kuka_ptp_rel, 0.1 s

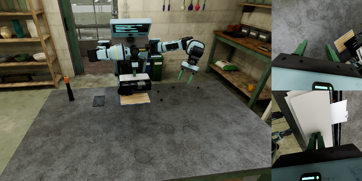R joints 132 12 -84 104 -77 95 0, 408 12 993, 0 0 -100, 100 4 0, 7. L joints 150 47 -116 67 -53 77 -26, 638 344 1049, 20 -35 -91, -67 -73 13, 62. Torso joints 366. Base. Camera 1584 -87 1593, -84 8 -54, 9 100 0

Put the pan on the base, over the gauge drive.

R: PTP_REL {A1 -0.35, A2 -0.15, A3 -0.29, A4 0.03, A5 -0.43, A6 -0.28, A7 0.09}
R: GRIP(0.0)
